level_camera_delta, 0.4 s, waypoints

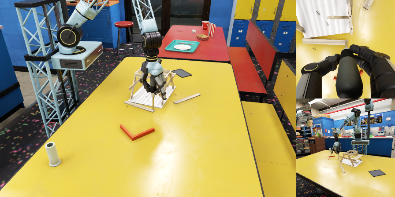R 15 582 1126, 0 100 2, 84 1 -54, 25, tips 0 -22 175, 30 18 177, 0 26 178, -30 95 176. Base. Camera 729, 0 49 87, 100 1 0

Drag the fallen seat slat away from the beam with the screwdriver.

R500503503500500500485t500522491i500481492m500479492r500500500 B500500500
